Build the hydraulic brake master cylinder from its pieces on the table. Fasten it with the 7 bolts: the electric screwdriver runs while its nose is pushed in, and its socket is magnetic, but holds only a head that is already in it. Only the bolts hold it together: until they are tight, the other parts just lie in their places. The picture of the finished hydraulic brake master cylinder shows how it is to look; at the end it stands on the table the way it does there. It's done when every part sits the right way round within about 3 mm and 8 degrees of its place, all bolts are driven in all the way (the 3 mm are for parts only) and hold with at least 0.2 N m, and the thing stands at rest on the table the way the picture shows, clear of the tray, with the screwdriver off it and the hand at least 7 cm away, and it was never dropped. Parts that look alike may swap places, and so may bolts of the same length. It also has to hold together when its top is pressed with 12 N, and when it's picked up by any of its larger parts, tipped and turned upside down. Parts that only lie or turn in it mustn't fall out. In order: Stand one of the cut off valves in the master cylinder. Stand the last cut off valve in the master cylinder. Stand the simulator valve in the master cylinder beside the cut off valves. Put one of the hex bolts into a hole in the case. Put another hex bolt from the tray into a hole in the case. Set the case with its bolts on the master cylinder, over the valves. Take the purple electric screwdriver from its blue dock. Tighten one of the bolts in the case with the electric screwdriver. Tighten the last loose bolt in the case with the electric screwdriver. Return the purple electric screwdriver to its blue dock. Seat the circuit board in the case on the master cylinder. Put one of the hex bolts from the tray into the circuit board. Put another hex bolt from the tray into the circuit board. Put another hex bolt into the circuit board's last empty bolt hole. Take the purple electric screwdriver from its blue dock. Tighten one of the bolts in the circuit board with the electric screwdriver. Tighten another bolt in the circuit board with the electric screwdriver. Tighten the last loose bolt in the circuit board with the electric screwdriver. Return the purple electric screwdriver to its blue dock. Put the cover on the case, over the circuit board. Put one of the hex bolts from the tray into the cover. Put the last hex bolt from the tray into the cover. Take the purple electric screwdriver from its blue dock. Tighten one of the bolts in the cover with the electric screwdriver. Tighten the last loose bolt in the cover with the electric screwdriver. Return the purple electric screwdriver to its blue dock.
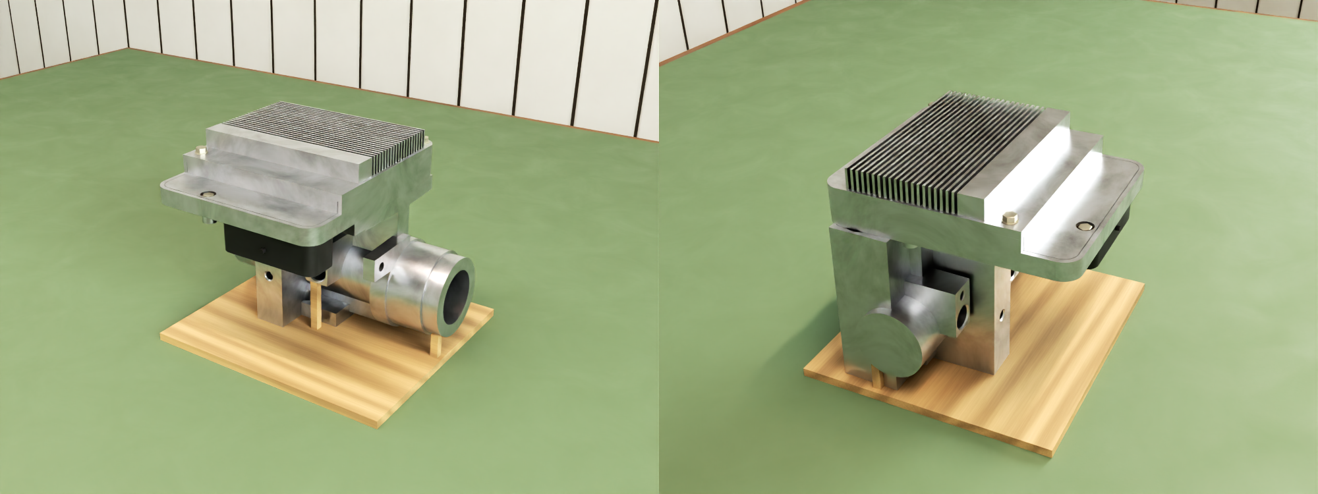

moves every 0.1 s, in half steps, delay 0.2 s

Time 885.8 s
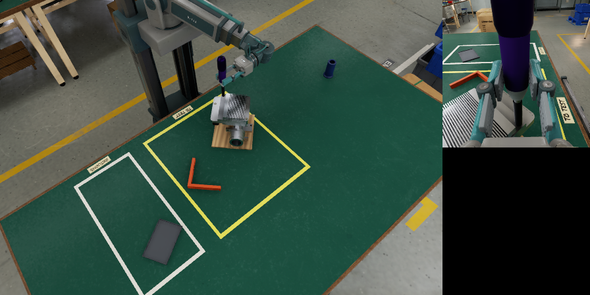C557 R490735485423499436436501577028e513730533

hold
hold
R500506500
R500506500
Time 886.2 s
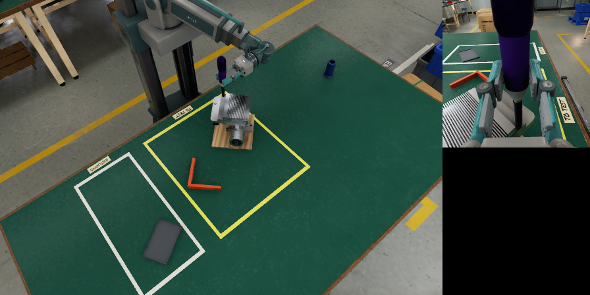C557 R490736485423499436436501577028e513730533

hold
R502506498
hold
R500506498
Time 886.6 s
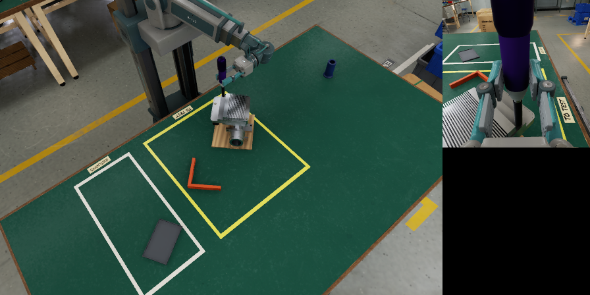C557 R490736485423499436436501577028e513730533

R500506500
R500506500
hold
hold
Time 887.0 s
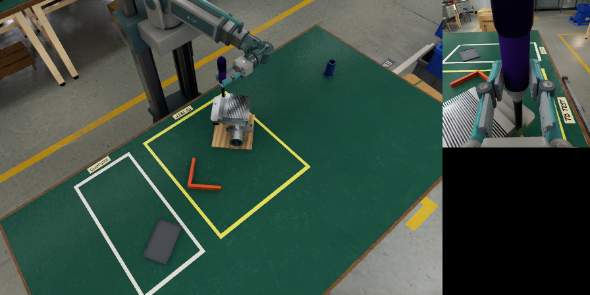C557 R490736485423499436436501577028e512730533

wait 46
R502500500
R502496502
R502490502
R502482502
